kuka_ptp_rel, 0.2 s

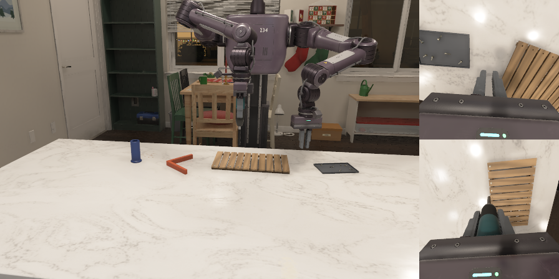R joints 107 11 -115 81 -71 20 70, 529 -37 999, 0 0 -100, -100 0 0, 33. L joints 73 49 -95 100 -74 -14 -27, 445 217 859, 1 0 -100, 23 -97 0, 12. Torso joints 783. Base. Camera 1741 42 1273, -94 -15 -30, -16 99 0

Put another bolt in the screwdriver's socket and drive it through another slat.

R: PTP_REL {A1 0.07, A2 -0.32, A3 0.13, A4 0.06, A5 -0.15, A6 -0.06, A7 0.34}
R: GRIP(0.0)
L: PTP_REL {A1 -0.05, A2 0.44, A3 0.02, A4 0.26, A5 0.21, A6 0.01, A7 -0.23}
SET_base({forward -3.8, left 15.0, turn_left -0.01})
